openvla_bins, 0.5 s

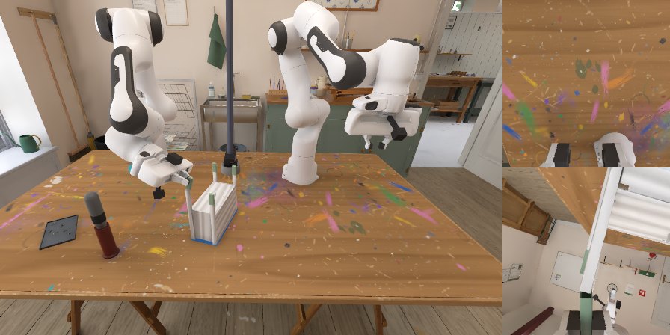R -196 40 716, 86 50 -10, 23 -20 95, 8. L 384 -70 722, -2 89 45, -100 -2 0, 27. Camera 591, 1 -89 -45

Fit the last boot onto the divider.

126 132 129 128 128 128 0 128 128 128 128 128 128 87
